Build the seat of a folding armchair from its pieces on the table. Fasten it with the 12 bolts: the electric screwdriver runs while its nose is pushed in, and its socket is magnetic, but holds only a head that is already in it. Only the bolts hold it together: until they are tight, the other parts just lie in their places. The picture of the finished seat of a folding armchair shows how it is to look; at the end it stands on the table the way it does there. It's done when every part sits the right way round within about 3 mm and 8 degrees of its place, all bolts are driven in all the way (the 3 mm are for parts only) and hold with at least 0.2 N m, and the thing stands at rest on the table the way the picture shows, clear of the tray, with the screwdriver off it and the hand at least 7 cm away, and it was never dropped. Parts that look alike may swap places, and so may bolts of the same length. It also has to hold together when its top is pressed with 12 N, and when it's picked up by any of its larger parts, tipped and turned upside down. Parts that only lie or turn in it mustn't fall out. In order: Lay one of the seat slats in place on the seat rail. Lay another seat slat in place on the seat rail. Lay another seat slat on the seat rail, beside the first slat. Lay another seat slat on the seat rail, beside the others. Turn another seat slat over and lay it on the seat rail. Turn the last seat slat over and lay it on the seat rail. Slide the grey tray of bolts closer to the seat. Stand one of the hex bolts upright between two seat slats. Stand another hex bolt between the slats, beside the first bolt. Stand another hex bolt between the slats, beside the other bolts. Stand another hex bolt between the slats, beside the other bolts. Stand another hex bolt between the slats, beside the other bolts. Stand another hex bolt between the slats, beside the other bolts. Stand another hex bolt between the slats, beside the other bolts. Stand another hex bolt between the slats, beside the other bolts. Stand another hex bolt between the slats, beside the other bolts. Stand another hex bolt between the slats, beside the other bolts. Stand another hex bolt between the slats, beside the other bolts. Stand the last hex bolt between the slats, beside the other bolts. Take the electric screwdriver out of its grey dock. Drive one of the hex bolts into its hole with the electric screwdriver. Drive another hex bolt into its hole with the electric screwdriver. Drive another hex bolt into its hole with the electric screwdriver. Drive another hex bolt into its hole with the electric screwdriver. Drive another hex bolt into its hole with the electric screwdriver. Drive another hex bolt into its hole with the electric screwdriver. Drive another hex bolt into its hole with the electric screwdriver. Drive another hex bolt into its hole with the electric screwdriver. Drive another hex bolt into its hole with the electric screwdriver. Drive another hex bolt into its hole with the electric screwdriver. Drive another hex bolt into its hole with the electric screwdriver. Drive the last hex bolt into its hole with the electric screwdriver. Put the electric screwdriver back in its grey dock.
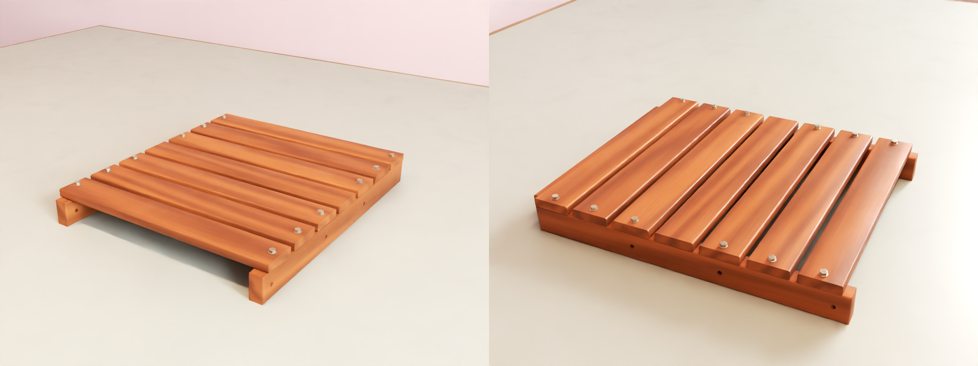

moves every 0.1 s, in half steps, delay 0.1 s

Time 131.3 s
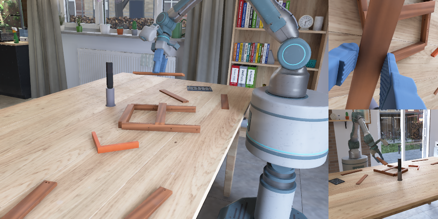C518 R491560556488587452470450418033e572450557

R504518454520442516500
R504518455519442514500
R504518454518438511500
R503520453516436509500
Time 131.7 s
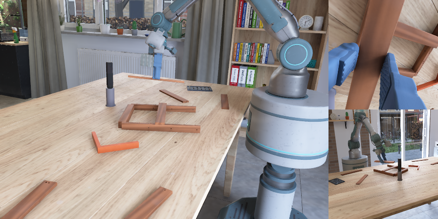C518 R492565546497593463516464408033e569451550

R503520453517436507500
R502518455513436506500
R501516457512438503500
R503516457510438501500
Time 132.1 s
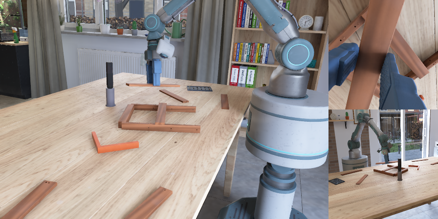C518 R492570535507596475560476424033e564454542

R504518454508436500500
R505518452507434498500
R505518452507434496500
R503520457505442495500
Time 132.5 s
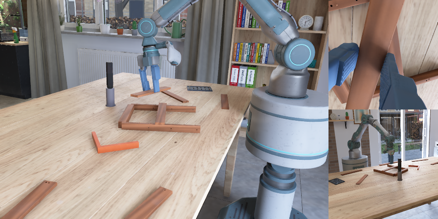C518 R492574525518598488589479461033e559459533

R505524468503454497500
R504530478501466496500
R504536485501476498500
R503536490501486498500
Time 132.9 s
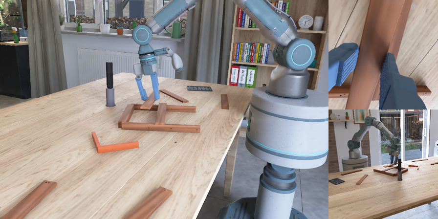C518 R493581518523597497597477491033e555464527

R502532499
R500524500
R500516500499500502500
R502506501
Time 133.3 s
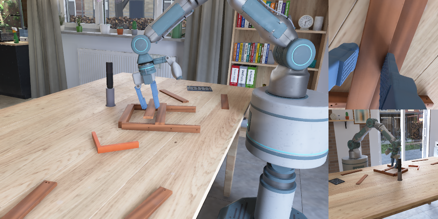C518 R492588517524597498597476495033e552468526

hold
hold
hold
hold
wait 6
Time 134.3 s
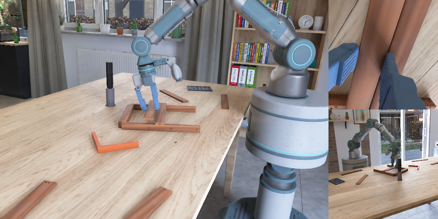C518 R493589517524597498597476495033e552468526

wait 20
R501500502500498500500
R503504503502496499500
R503506503
R503506503502500501500
R503506503
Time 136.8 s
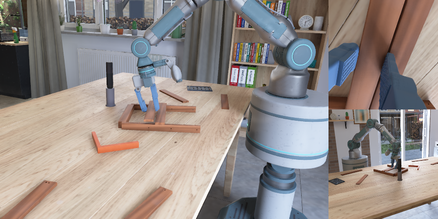C518 R493590518524597500597476496033e552469526

R504506501
R502504501
R502504501
R502496501
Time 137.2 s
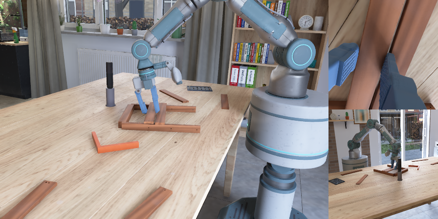C518 R493592518524597500597476496033e551470526

hold
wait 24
R502498501500500500514
R502498501500500500508
hold
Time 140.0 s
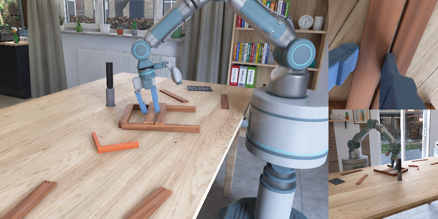C518 R493592518524597500597476496037e551469526

hold
hold
hold
hold
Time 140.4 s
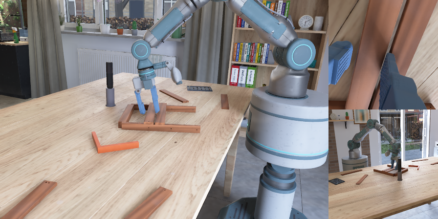C518 R493592518524597500597476496041e551469526

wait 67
R502494501
R502486501
R501474502e498480501
R503462503e494466500
R502454501e494456500
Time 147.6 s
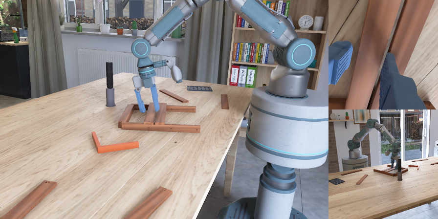C518 R493588518524597500597476496041e552465526

R504448501e494452498
R502438501e496444499
R502432501e494436500
R502430501e490428499
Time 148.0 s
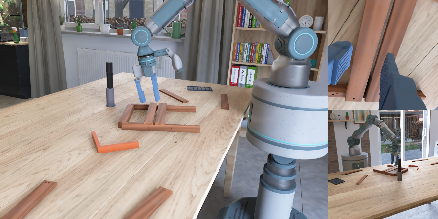C518 R493576518524597500597476496041e552453526

R504426501e486422498
R502426501e482416499
R502428501e478414498
R502432501e472412496
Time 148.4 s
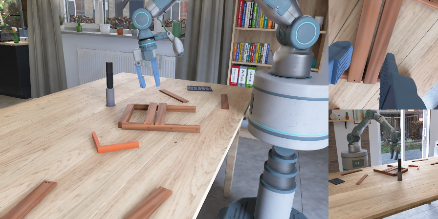C518 R493561518524597500597476496041e555441526

R502436501e469412498
R502444501e466414497
R502454501e464420496
R501464502e462430496
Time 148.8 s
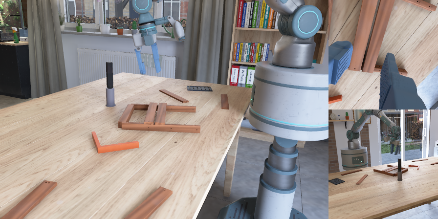C518 R493548518523597500597477496041e555430526

R501476502e464442496
R502486501e466456497
Re472470496
Re478480498
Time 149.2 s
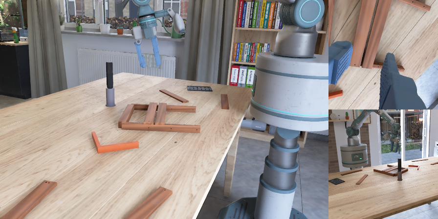C518 R493544518524597500597476496041e553423526

hold
hold
hold
hold
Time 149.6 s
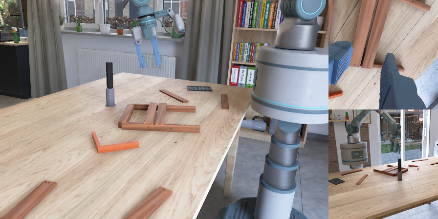C518 R493544518524597500597476496041e551422526

hold
hold
hold
B500504500
B501510500
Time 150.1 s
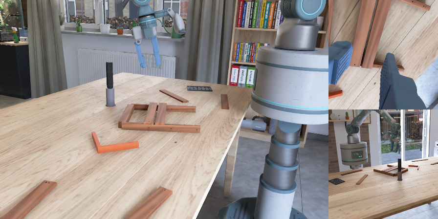C518 R493544518524597500597476496041e551422525

B502517500
B503523500
B504529500
B504535500
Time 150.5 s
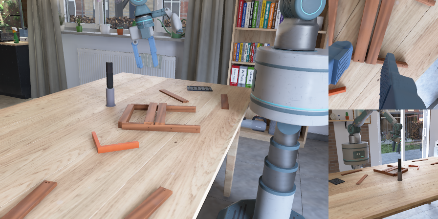C518 R489544511524597500597476496041e546422517

B505540500
B505545500
B506550500
B507555500
